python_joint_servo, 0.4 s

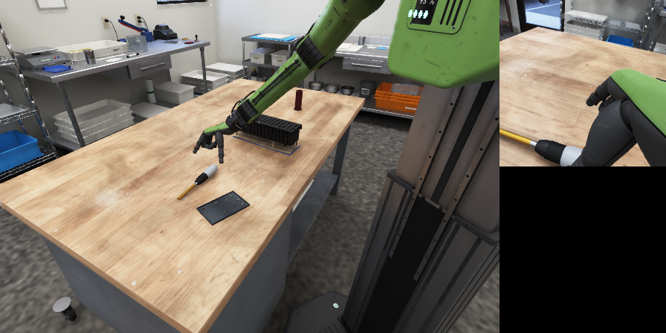R joints -29 51 63 5 102, 306 -584 96, 40 22 -89, 61 -78 8, 71, tips 15 -12 123, 15 105 124, 6 43 74, -10 41 67. Torso joints 873. Base. Camera 516 279 606, -34 -77 -54, -92 40 0
arm.servo_j([-0.512, 0.891, 1.100, 0.082, 1.777])
arm.gripper.move(0.071)
arm.move_thumb(0.015, -0.012, 0.123)
arm.move_index(0.015, 0.105, 0.124)
arm.move_middle(0.006, 0.043, 0.074)
arm.move_ring(-0.010, 0.041, 0.067)
torso.move(0.873)
base.move(0.000, 0.000, 0.000)

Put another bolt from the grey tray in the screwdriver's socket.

arm.servo_j([-0.511, 0.893, 1.107, 0.069, 1.772])
arm.move_middle(0.006, 0.043, 0.075)
